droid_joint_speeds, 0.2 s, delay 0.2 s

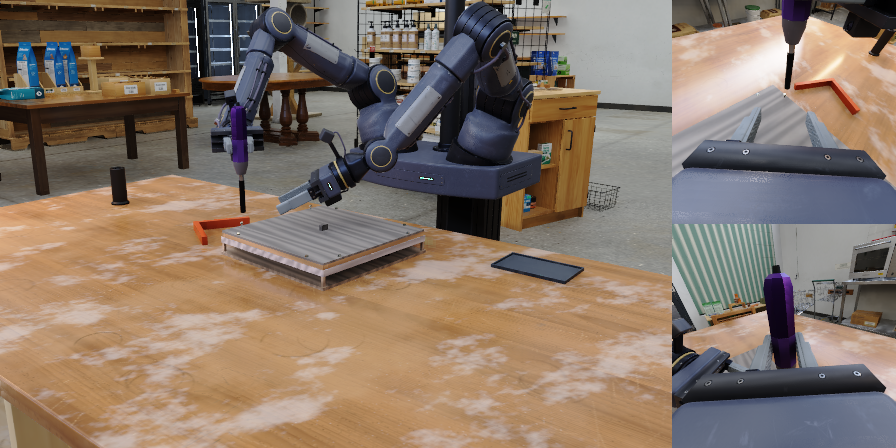R joints 11 57 5 82 -78 -53 28, 685 -69 218, 62 78 -3, 78 -62 -1, 31. L joints 6 60 12 94 120 23 5, 627 -3 100, 59 -67 -46, -75 -66 0, 64. Torso joints 505. Base. Camera 1568 932 431, -74 -62 -27, -64 76 0

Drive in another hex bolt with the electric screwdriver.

[-0.01, 0.00, -0.01, -0.01, -0.02, 0.00, 0.00, 1.00, -0.01, 0.00, 0.00, 0.00, 0.01, 0.00, 0.00, 0.42, 0.000, 0.000, 0.000, 0.00]
